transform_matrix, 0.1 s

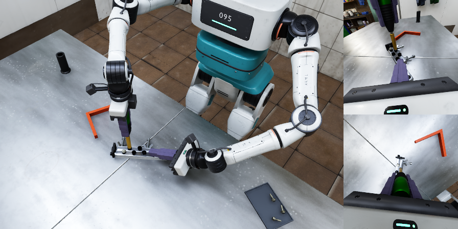R 590 -93 910, 0 0 -100, -85 -53 0, 36. L 556 -7 796, 16 -88 -44, -98 -18 0, 0. Base. Camera 1000 405 1723, -52 -38 -76, -60 80 1
right matrix: 0.531 -0.848 0.001 0.590 -0.848 -0.531 -0.004 -0.093 0.004 0.001 -1.000 0.910; gripper: 0.036
left matrix: 0.074 -0.984 0.161 0.556 -0.435 -0.177 -0.883 -0.007 0.897 -0.004 -0.441 0.796; gripper: 0.000
base: 0.000 0.000 0.000

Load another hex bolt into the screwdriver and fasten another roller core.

right matrix: 0.530 -0.848 0.002 0.590 -0.848 -0.530 -0.004 -0.094 0.004 0.001 -1.000 0.899; gripper: 0.000
left matrix: 0.083 -0.985 0.154 0.555 -0.456 -0.175 -0.873 -0.005 0.886 0.002 -0.463 0.784
